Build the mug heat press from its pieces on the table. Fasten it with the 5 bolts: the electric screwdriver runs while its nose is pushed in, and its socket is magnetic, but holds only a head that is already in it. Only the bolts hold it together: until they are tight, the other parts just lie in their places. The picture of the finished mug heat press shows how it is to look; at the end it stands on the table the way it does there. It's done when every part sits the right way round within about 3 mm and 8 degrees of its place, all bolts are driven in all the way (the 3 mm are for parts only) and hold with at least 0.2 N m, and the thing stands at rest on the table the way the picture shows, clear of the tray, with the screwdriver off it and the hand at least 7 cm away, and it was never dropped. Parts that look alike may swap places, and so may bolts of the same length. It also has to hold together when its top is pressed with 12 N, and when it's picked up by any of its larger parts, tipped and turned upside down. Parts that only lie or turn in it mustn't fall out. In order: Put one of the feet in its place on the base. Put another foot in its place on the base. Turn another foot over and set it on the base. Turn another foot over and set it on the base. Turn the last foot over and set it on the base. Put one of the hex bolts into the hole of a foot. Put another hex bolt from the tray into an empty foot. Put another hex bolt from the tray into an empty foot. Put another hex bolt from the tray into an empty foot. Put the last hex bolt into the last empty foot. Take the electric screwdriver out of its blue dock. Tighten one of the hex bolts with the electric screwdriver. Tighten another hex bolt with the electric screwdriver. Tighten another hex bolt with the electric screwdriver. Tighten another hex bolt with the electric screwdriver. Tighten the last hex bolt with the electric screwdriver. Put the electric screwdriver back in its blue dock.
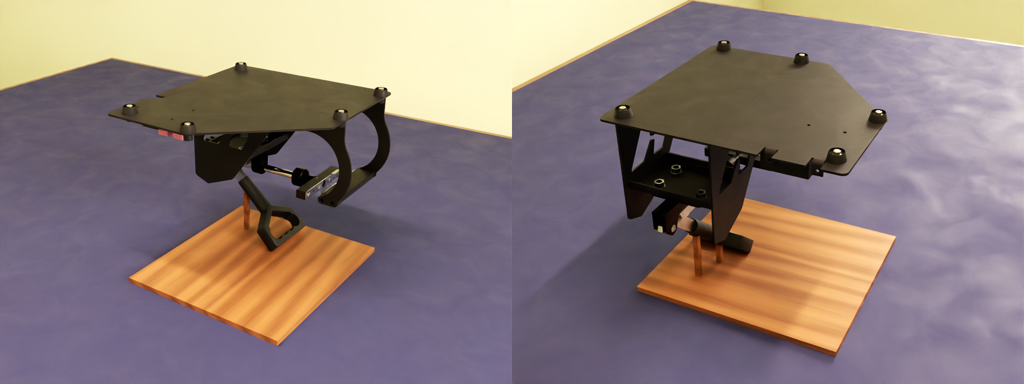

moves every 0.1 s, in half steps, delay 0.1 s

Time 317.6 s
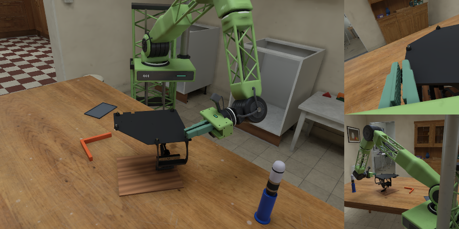C529 R512607410412520457457501590006e542500496

hold
R500500500
hold
hold
R500500500500500500516
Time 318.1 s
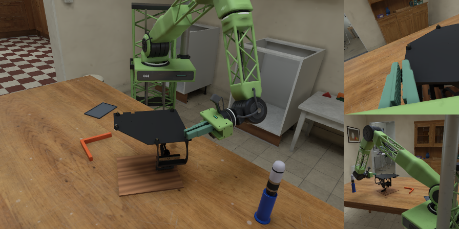C529 R512607410412520457457501590006e542500496

hold
hold
hold
hold
